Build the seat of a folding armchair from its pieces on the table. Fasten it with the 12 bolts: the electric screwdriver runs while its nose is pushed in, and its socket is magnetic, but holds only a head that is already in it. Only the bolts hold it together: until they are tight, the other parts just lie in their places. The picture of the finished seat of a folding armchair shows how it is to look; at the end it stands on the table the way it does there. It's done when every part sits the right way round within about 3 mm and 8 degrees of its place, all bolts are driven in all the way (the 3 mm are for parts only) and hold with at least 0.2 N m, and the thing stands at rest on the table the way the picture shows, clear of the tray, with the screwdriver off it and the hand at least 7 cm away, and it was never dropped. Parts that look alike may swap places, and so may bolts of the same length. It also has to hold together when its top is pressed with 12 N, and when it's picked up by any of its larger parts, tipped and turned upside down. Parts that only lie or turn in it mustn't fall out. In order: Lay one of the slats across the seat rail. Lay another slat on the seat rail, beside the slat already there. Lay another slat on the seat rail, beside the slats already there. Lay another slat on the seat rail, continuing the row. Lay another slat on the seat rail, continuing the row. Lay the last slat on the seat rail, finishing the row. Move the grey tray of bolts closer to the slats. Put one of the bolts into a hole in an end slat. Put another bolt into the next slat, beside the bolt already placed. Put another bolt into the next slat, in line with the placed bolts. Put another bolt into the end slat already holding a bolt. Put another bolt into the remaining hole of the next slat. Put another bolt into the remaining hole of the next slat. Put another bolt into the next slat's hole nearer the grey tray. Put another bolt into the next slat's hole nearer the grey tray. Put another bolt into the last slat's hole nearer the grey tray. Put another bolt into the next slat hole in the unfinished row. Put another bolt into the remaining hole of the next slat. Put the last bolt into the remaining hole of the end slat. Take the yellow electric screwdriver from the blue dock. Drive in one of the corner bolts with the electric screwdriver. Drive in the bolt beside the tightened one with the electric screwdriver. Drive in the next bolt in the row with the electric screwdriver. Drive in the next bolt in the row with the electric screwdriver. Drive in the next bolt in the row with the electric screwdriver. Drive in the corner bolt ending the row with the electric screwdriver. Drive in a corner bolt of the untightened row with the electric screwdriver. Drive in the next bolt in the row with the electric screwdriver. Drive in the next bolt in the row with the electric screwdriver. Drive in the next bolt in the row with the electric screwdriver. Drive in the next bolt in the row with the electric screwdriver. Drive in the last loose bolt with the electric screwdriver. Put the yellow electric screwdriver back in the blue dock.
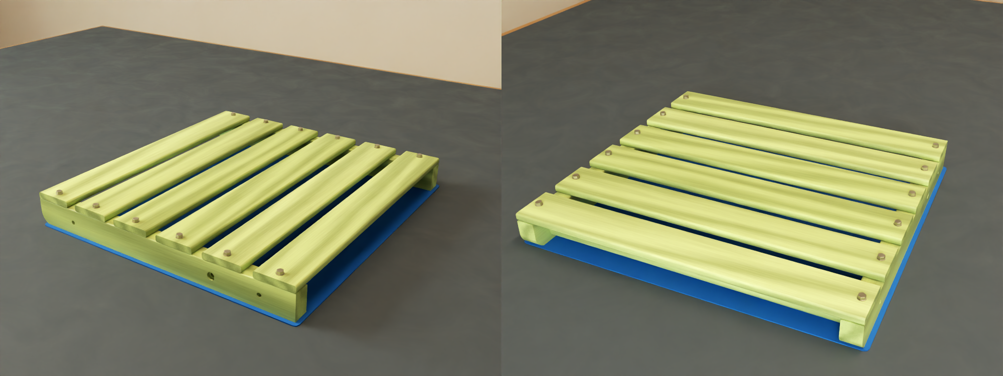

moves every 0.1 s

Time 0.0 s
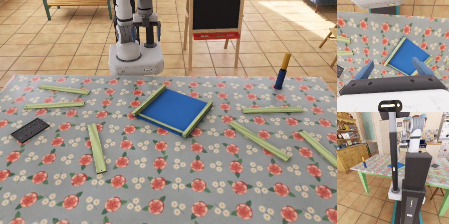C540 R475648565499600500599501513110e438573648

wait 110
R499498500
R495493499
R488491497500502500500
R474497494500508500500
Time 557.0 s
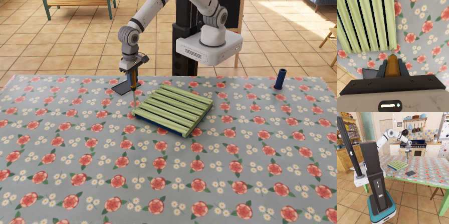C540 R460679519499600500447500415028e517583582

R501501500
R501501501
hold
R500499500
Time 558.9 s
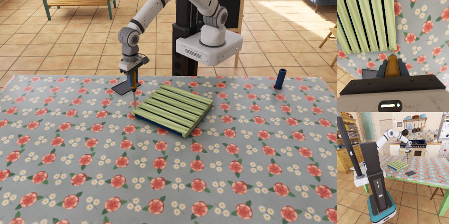C540 R460680518499600500447500415028e517584582

hold
R501499500
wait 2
R500500500
R500503500
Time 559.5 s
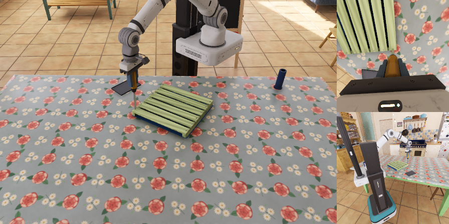C540 R460681518499600500447500415028e517584582

R500505500
R500507500
R500506500
R501508500
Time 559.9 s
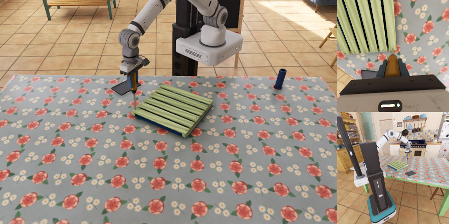C540 R460682518499600500447500415028e516585581

hold
hold
R501505500
R500506500
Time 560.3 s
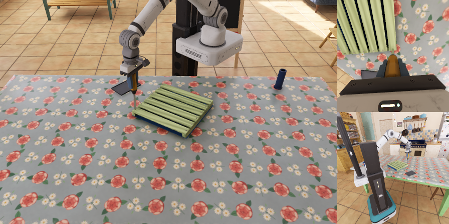C540 R460683518499600500447500415028e516585581

R500506500
hold
R501506500
R501506500
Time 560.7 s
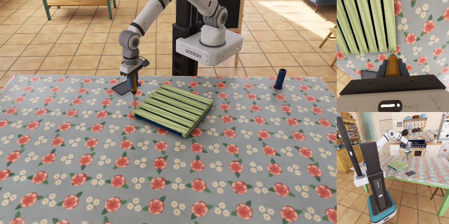C540 R460683518499600500447500415028e516585581

R501506500
hold
R500506500
R500507500
